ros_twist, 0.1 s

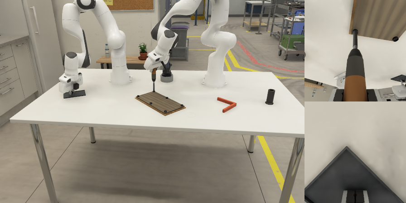R 332 -642 777, -7 -20 -98, -95 32 0, 2. L 271 -64 935, -26 -39 -88, 82 -57 1, 30. Camera 1842 161 1439, -90 -14 -42, -14 99 -3

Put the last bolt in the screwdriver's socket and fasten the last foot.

right_twist: {linear: {x: 0.000, y: 0.000, z: 0.000}, angular: {x: 0.00, y: 0.00, z: 0.00}}
right_gripper: {position: 0.000}
left_twist: {linear: {x: -0.007, y: 0.007, z: -0.006}, angular: {x: 0.00, y: 0.00, z: 0.00}}
left_gripper: {position: 0.000}
